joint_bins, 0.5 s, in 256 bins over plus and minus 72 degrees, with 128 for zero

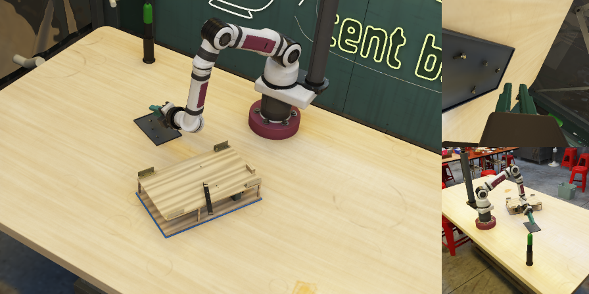R joints 21 56 115 -104 77 38, 229 -322 56, -37 -82 -43, 14 -51 85, 11. Camera 1498 624 1301, -66 -36 -66, -52 85 5

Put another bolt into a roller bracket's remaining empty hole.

129 130 139 105 130 84 35
